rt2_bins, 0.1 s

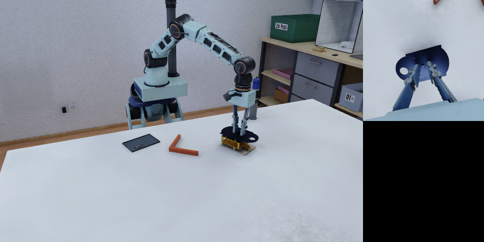R 623 197 89, 0 0 -100, -90 -43 0, 25. Base. Camera 1581 -430 663, -85 32 -43, 35 93 -1

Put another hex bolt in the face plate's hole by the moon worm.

0 128 128 129 128 128 128 210 128 128 128
